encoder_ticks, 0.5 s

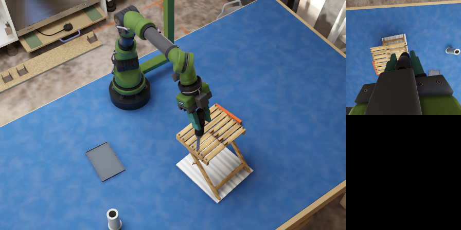R joints 21 14 23 68 -29 92 -35, 483 -13 382, 38 6 -92, 15 -99 -1, 34. Camera 1139 -574 1605, -48 33 -81, 57 82 0
2286,2213,2307,2820,1714,3090,1644,34

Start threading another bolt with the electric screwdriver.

2290,2214,2306,2826,1719,3082,1642,0
